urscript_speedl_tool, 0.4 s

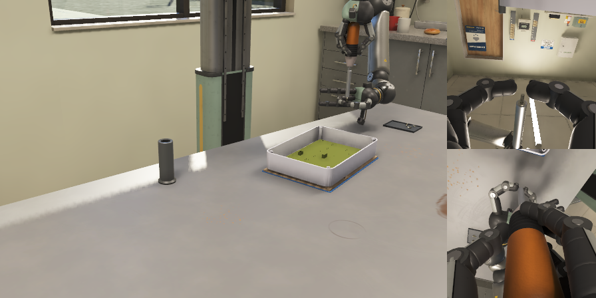R 402 212 1440, -2 100 4, -93 -3 37, 30, tips 0 -20 144, 23 8 147, 0 27 146, -23 7 147. L 394 386 1441, -76 0 -65, 65 1 -76, 9, tips 0 14 129, 23 -102 130, 0 -12 131, -23 -102 130. Base. Camera 514, 0 35 94, 100 -1 0

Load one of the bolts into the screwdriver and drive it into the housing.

speedl(in_tool([0.106, 0.066, 0.038, 0.00, 0.00, 0.00]), a=5) # right
rq_move(225) # right
set_thumb([0.000, 0.000, 0.000]) # right
set_index([0.000, 0.000, 0.000]) # right
set_middle([0.000, 0.000, 0.000]) # right
set_ring([0.000, 0.000, 0.000]) # right
speedl(in_tool([0.000, -0.001, -0.046, 0.00, 0.00, 0.00]), a=5) # left
rq_move(237) # left
set_thumb([0.000, 0.000, 0.000]) # left
set_index([0.000, 0.000, 0.000]) # left
set_middle([0.000, 0.000, 0.000]) # left
set_ring([0.000, -0.004, -0.005]) # left
set_base([0.000, 0.000, 0.000])
